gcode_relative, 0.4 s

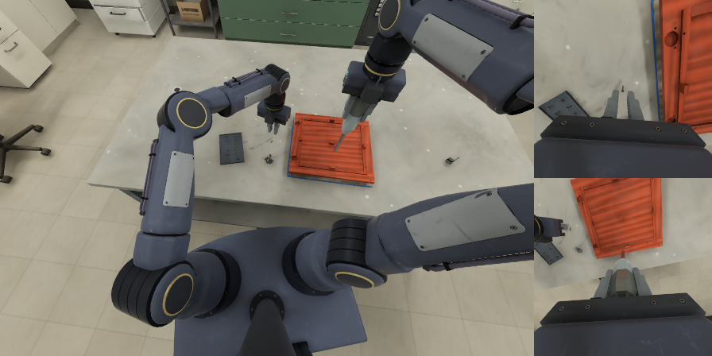R 373 -290 306, 1 1 -100, -41 -91 -1, 34. L 560 -119 64, 0 0 -100, -57 -82 0, 15. Base. Camera 36 -12 692, 45 -7 -89, -16 -99 0

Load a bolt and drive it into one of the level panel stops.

T1 G91 G1 X0.0 Y0.0 Z0.0 A0.0 B0.0 C0.0 S1.0
T2 G91 G1 X-1.8 Y1.0 Z-29.9 A0.0 B-0.1 C0.7 S10.1
